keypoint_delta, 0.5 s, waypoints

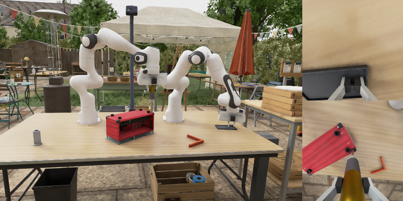R 12 203 1408, -1 100 3, 97 0 24, 34. L 650 506 1596, -1 100 -7, 98 0 -18, 7. Camera 1281, 0 19 98, 100 -2 0

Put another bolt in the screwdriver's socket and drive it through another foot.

R499507500510500503491499498 L500502500496500501504500499
